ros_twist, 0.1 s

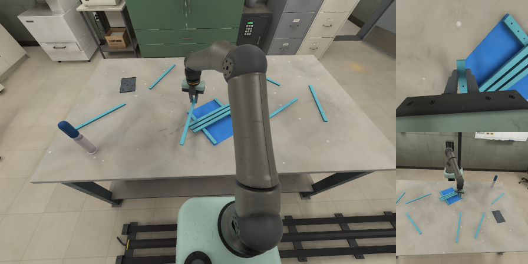R 638 159 73, 2 0 -100, -21 -98 0, 16. Base. Camera 5 148 670, 57 -1 -82, -2 -100 0

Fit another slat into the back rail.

twist: {linear: {x: 0.048, y: -0.174, z: 0.000}, angular: {x: 0.01, y: -0.05, z: -0.70}}
gripper: {position: 0.000}
cmd_vel: {linear: {x: 0.000, y: 0.000}, angular: {z: 0.00}}
